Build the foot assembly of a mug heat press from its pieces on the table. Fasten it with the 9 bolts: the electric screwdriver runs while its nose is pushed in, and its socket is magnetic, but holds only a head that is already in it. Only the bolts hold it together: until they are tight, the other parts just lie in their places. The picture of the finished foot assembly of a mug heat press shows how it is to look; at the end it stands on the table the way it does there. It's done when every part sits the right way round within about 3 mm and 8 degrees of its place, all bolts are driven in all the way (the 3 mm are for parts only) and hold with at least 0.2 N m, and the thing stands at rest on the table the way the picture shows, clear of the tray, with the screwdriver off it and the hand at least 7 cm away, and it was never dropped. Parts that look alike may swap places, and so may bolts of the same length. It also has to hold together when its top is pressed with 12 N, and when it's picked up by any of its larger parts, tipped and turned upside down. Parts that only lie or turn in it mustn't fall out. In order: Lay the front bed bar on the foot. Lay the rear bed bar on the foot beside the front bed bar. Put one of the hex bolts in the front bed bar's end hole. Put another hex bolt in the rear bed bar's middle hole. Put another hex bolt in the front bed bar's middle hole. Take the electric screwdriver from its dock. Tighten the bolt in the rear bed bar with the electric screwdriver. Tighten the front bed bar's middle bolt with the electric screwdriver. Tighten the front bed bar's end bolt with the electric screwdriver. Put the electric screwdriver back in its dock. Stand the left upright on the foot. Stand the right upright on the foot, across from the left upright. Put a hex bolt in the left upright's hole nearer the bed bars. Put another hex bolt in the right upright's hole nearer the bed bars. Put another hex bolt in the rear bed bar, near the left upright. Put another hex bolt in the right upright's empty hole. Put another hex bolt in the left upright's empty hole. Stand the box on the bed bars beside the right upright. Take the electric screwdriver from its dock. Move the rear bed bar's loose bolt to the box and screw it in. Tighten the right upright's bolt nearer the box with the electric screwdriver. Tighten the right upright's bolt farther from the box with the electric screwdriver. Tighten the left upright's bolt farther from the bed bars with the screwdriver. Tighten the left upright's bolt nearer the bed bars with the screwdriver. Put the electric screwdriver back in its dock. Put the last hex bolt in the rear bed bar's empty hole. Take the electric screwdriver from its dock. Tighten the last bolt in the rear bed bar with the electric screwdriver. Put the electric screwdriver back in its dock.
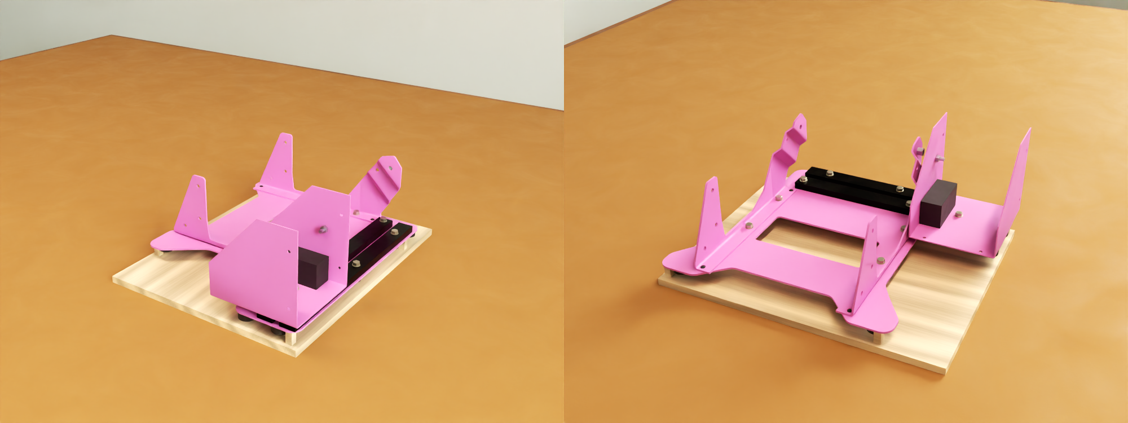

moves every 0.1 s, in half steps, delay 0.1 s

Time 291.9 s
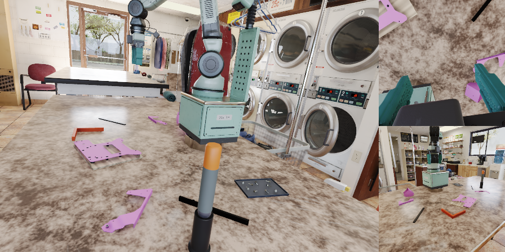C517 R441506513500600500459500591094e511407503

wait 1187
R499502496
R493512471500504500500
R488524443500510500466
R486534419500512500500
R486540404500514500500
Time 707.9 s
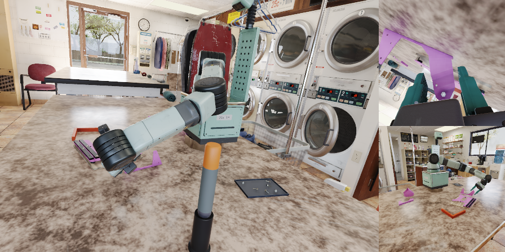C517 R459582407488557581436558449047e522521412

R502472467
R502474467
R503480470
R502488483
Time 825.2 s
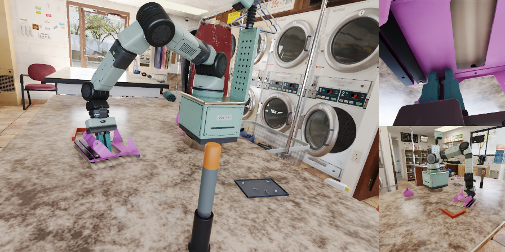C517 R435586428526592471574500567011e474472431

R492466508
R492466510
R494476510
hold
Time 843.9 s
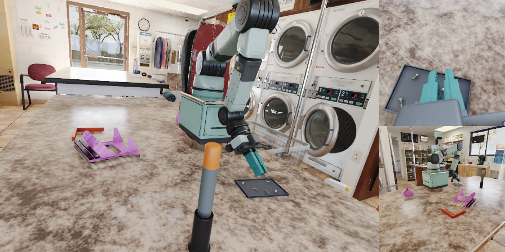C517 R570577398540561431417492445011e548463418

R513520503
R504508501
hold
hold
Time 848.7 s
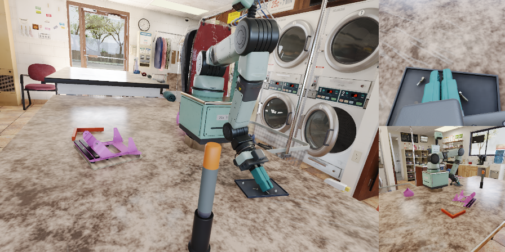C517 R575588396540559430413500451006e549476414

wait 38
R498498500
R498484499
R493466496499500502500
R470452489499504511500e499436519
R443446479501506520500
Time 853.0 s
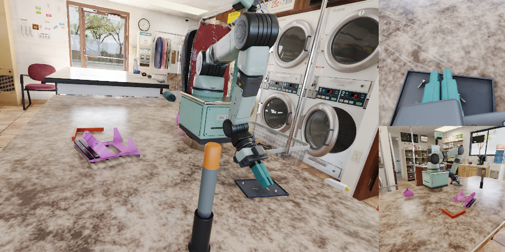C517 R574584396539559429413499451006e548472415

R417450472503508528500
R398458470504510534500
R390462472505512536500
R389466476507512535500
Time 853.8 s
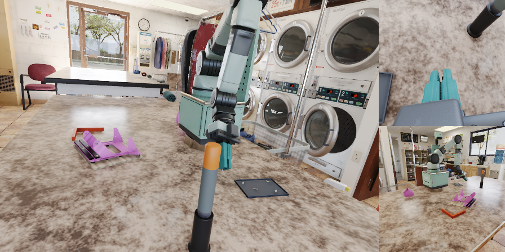C517 R532567386499575434416463460006e543444428

R389482509520508530500
R384482515523508527500
R381484518525506525500
R382488522526506522500
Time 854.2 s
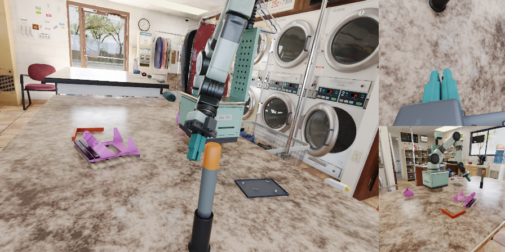C517 R509564388480582446423453457006e540438432

R385490527528504520500
R387492535530504519500
R388496539529504515500
R387502543530504513500
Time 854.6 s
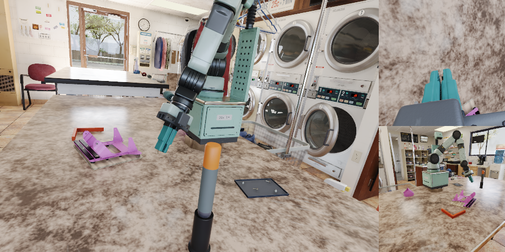C517 R485562394466587464428452450006e534436433

R389506549532504511500
R392508556531504509500
R398508561530504505500
R401506564529502501500
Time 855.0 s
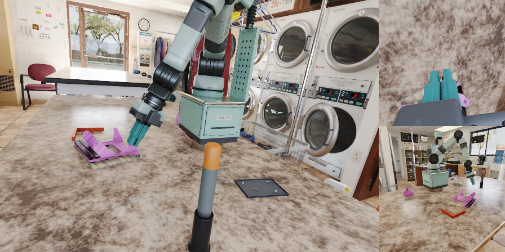C517 R462563404460590485430459442006e523438431

R406508567529502499500
R408510575530502497500
R415512579530502495500
R415514588527502493500
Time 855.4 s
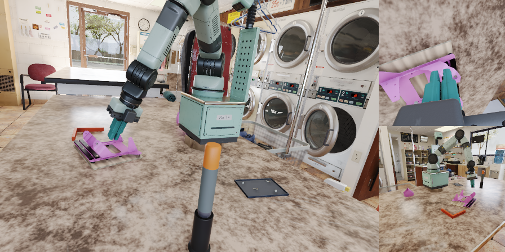C517 R442565419461592505429473435006e506440432

R419514588526502489500
R423516587526502487500
R436524580522502488500
R443538576520502489500
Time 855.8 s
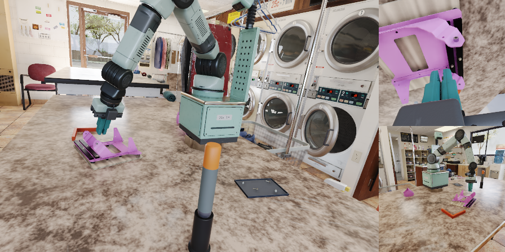C517 R426568437468592523426491433006e487444438

R464552552513502493500
R477562531
R489554513501500498500
R494542508
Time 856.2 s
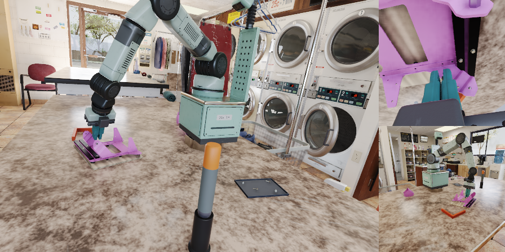C517 R419579447473591530425500433006e475453440

R496522501
hold
hold
hold
R500500500
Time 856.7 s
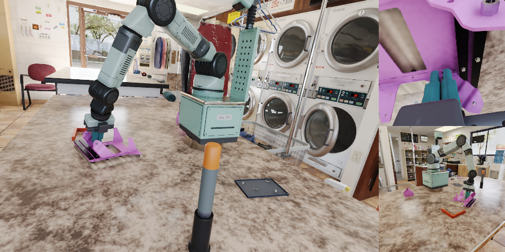C517 R418583447474592530426501433006e473458439

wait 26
R498502500
R498504500
hold
R500502498
R500502498
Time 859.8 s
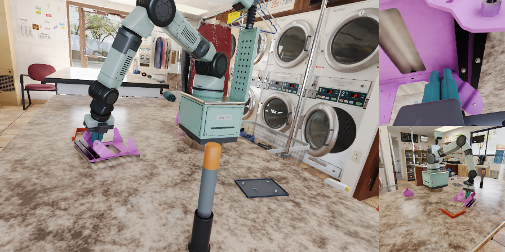C517 R418584447474592530426501433006e472459439

hold
R500502500
R500504500
hold
hold
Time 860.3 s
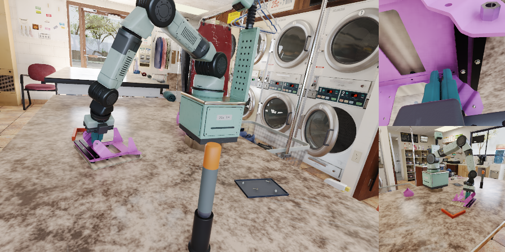C517 R418584447474592530426501433006e472459439

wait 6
R502502501
hold
R500504500
R500504498
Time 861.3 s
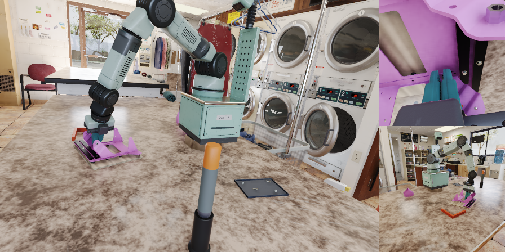C517 R418585447474592530426501433006e472459439

hold
R500502500
hold
hold
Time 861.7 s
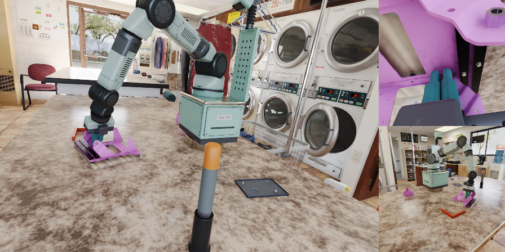C517 R418585447474592530426501433006e472460439

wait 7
R500502500
R500504500
hold
R498502500500500500514
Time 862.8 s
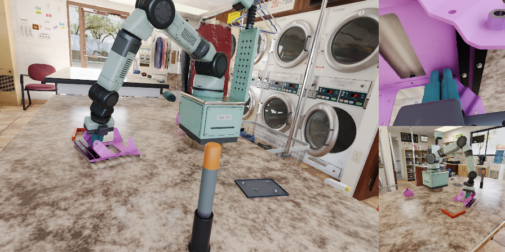C517 R418586447474592530426501433006e472460438

R498500500500500500505
R500500500
hold
hold
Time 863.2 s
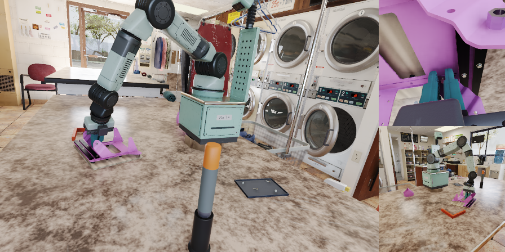C517 R418586447474592530426501433011e472460439

hold
R502496500
R505484497
R508472492
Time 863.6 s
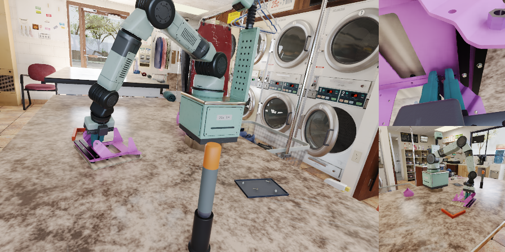C517 R418585447474592530426501433011e472460438

R507466488
R507468488
R504480493
hold
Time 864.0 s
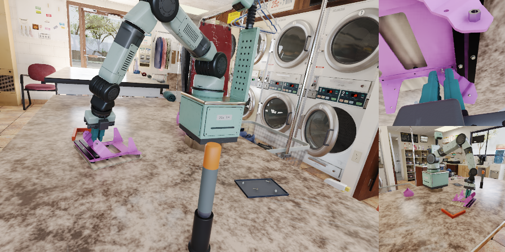C517 R420579445474592530426500433011e475455440

hold
hold
hold
hold
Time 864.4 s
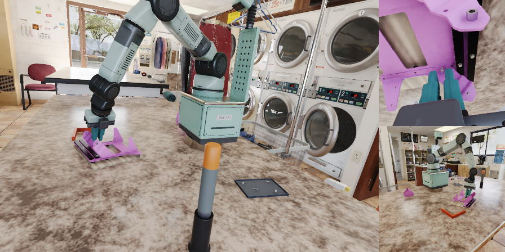C517 R420578445474592530426501433011e475454440

hold
hold
hold
hold
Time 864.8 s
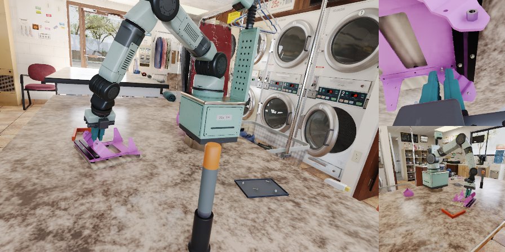C517 R420578445474592530426501433011e475454440

hold
hold
hold
hold
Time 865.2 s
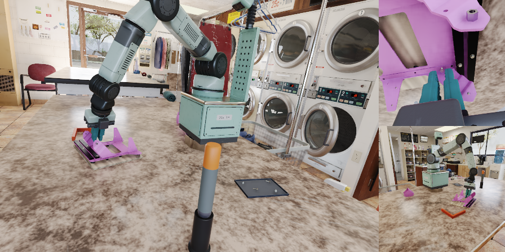C517 R420578445474592530426501433011e475454440

hold
hold
hold
hold
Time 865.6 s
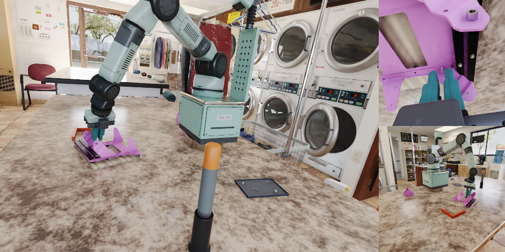C517 R420578445474592530426501433011e475454440

hold
hold
hold
hold
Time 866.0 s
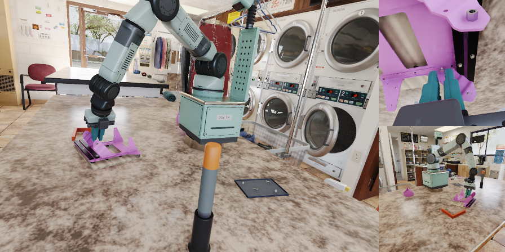C517 R420578445474592530426501433011e475454440

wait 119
Re490496511
Re478492526
Re470492536
R500500500e469494539
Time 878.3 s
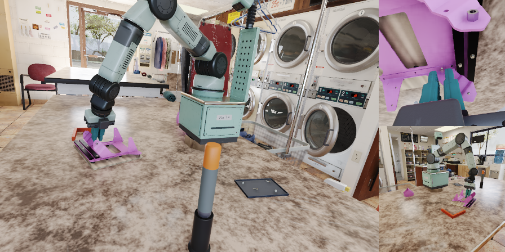C517 R420578445474592530426501433011e473454442

R500500500e465494542
Re464498546
Re463500549
Re461504551
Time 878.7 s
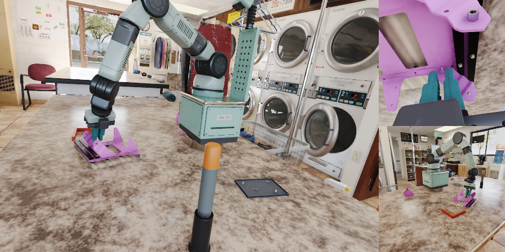C517 R420578445474592530426501433011e466453451

R507494496500502500500e473500540
R518486489499504502500
R539482476497512505500
R561486462496522507500
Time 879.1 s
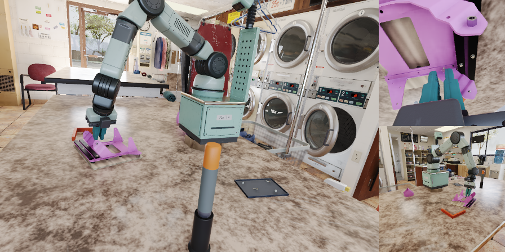C517 R422577443473592530424499435011e461452458

R579492453494530510500
R589498453492536510500
R594502456493538512500
R596504455493540514500
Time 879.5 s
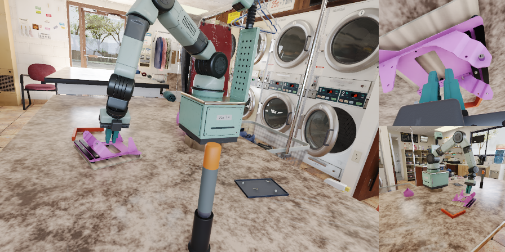C517 R439575434474591532412491454011e470449449

R599504459494542516500e557500448
R602502464492542517500
R607502467491544521500
R605502467491544523500
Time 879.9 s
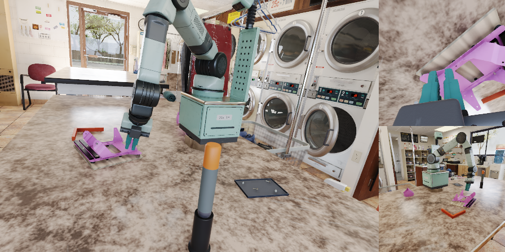C517 R460576426472590535404478482011e483448438

R603504468492546525500
R597504469490546525500
R598502471488548528500
R596500472487546530500
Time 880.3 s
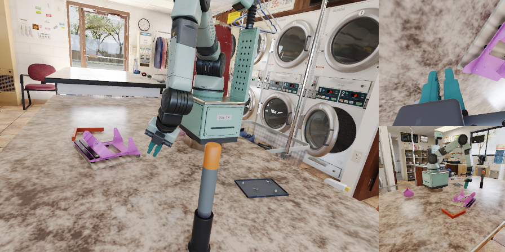C517 R481576420468587538409460515011e501449428

R594500472487546532500
R591502475486544534500
R589502476484542535500
R583502477482540535500
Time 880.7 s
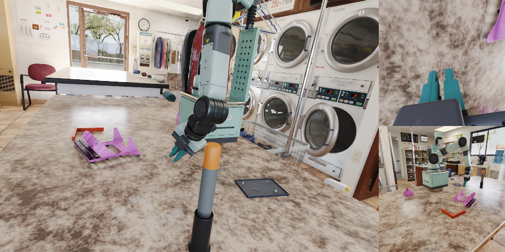C517 R500576414461582541431444546011e520452421

R580502476480540536500
R584504475476538537500
R582504475476534537500
R587504476474534537500
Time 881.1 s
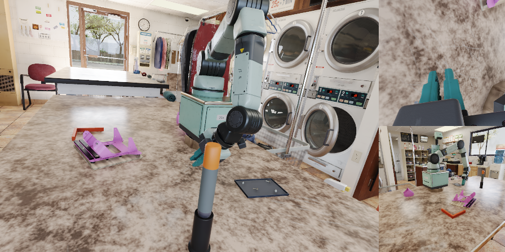C517 R518577409451577541463439570011e540457419

R585502478472532538500
R592502479470532536500
R592502479468530537500e585538520
R590502479466528537500
